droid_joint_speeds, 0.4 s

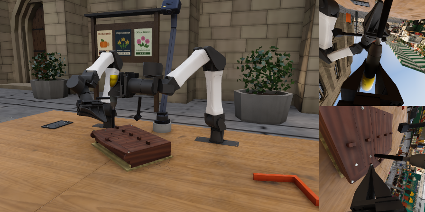R joints 5 -19 140 23 51 45, 311 -148 115, 42 67 -62, 25 57 78, 2. L joints 40 6 121 -40 36 0, 319 -98 235, -7 -100 4, 100 -6 5, 29. Camera 1119 433 368, -91 -37 -19, -38 93 1

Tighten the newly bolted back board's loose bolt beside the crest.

[-0.03, 0.00, 0.00, -0.01, 0.01, 0.02, 1.00, -0.02, 0.17, -0.08, -0.02, -0.04, 0.02, 0.68]
